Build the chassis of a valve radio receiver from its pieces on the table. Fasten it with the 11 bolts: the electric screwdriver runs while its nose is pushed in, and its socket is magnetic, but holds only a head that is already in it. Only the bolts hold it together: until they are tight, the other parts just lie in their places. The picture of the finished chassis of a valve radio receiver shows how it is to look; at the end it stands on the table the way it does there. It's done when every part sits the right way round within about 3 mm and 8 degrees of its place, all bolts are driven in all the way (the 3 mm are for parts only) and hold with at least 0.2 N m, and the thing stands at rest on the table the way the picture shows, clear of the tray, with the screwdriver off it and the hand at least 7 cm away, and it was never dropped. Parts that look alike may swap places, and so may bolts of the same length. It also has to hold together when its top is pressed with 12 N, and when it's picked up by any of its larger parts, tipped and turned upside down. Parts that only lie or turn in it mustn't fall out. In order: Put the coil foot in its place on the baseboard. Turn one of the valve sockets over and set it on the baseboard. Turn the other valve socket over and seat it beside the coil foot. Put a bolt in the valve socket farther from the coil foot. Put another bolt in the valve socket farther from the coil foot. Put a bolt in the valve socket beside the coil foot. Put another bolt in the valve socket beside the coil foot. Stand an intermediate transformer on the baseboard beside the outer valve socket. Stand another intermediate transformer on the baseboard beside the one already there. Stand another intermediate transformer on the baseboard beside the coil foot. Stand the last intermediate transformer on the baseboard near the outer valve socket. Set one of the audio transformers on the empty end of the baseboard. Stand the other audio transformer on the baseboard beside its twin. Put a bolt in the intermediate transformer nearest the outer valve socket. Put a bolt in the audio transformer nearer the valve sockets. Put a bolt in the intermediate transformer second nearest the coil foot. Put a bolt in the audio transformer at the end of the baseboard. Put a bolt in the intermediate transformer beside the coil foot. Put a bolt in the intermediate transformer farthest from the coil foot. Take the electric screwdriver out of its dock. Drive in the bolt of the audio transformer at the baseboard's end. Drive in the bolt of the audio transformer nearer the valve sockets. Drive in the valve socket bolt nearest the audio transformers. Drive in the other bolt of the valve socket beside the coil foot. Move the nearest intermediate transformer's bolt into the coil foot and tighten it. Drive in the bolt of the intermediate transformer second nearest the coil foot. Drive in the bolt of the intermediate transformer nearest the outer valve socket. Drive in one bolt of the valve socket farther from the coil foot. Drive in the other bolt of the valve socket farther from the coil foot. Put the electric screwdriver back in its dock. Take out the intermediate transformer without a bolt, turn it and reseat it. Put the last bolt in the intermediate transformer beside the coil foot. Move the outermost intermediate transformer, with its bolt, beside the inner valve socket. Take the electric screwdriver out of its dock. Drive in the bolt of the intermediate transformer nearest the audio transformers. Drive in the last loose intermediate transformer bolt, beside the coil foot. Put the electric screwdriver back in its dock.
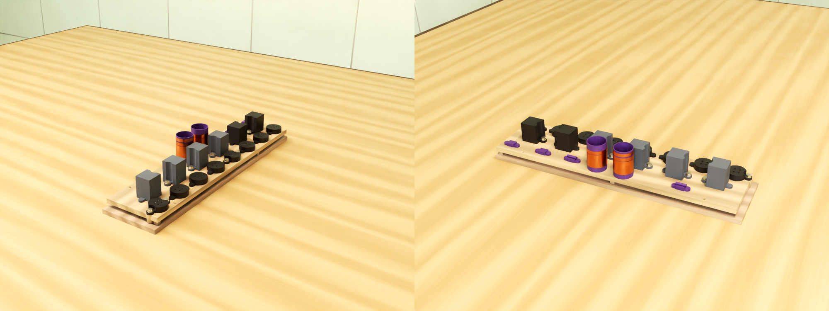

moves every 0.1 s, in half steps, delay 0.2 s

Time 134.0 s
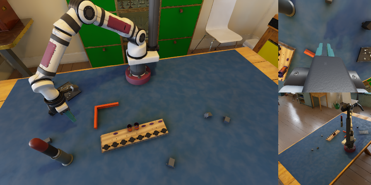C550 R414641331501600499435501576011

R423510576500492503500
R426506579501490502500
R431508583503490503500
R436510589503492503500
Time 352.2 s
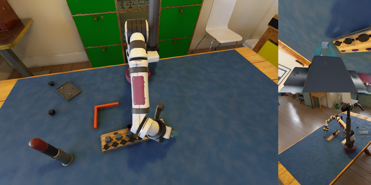C550 R533639309553582522421538548019

R412496482467486514500
R413494486467484514500
R413494489467484514500
R413494492469484515500
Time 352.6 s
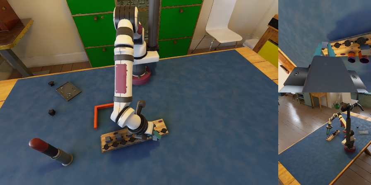C550 R512638305544590503413541526019

R412494494470484517500
R412494497470484517500
R415494500471484519500
R416494505471484519500
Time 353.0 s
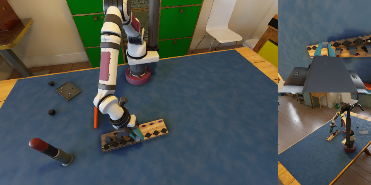C550 R496637304536593488407537509019

R414496509471484519500
R415498513472484520500
R416500517471484521500
R417502519474486522500
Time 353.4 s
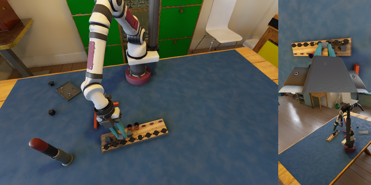C550 R478635305527592472404525491019

R421504521477488522500
R436506519480488519500
R454514517484492516500
R472522510490496510500
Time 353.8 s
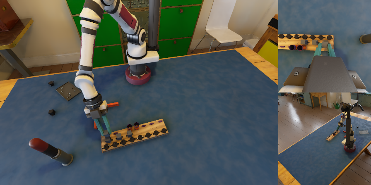C550 R461636309517588456403508477019

R487526503
R497530500
R500532500
R500526500
